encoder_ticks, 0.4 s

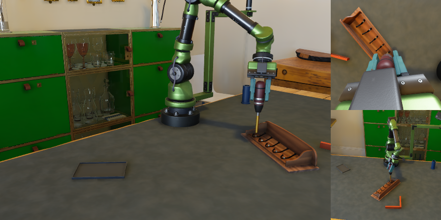R joints -12 6 7 119 -45 63 76, 354 34 166, 19 -32 -93, -86 -52 0, 38. Camera 920 -933 443, -71 65 -29, 68 74 0
1910,2114,2123,3399,1540,2770,2916,38

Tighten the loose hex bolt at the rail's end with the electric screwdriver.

1909,2121,2122,3409,1539,2752,2932,0
